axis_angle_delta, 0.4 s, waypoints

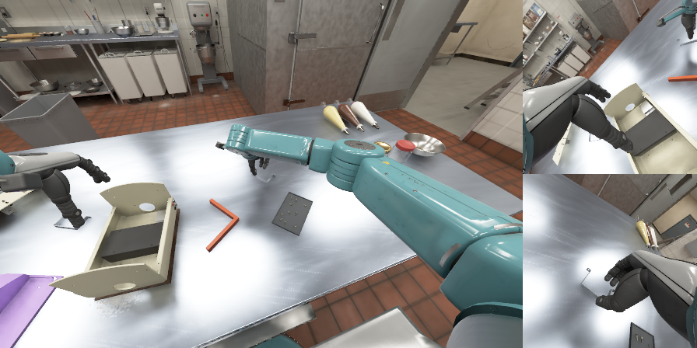R 650 -165 62, 0 0 -100, 62 -79 0, 35, tips 15 22 125, 21 72 126, 4 72 125. L 490 238 243, 1 -1 -100, -99 10 -1, 94, tips 15 8 124, 21 -101 126, 4 -101 125. Base. Head -18 45. Camera 178 -25 526, 67 -22 -71, -31 -95 0

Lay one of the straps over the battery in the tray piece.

right position: 0.1 0.0 -0.7; gripper: 2.7; thumb: 0.0 0.6 -0.1; index: 0.0 -0.5 -0.1; middle: 0.0 -0.2 -0.1
left position: 0.0 0.0 0.0; gripper: 9.4; thumb: 0.0 0.0 0.0; index: 0.0 0.1 0.0
base: 0.0 0.0 0.0
